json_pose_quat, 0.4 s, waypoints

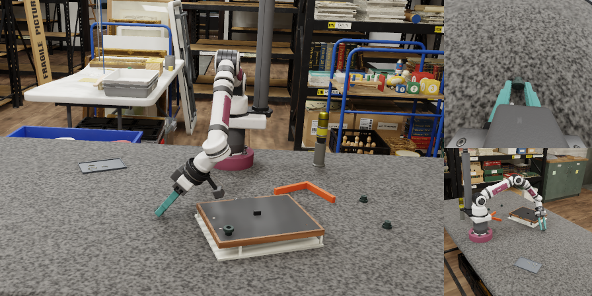R 458 -168 30, -15 -59 -79, -97 26 0, 25. Camera 1596 27 608, -94 -3 -33, -5 100 4
{"arm": {"position": [0.458, -0.168, 0.030], "rotation": [0.252, 0.577, -0.751, 0.197], "gripper": 0.025}}

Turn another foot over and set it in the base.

{"arm": {"position": [0.460, -0.144, 0.062], "rotation": [0.182, 0.611, -0.761, 0.120], "gripper": 0.021}}
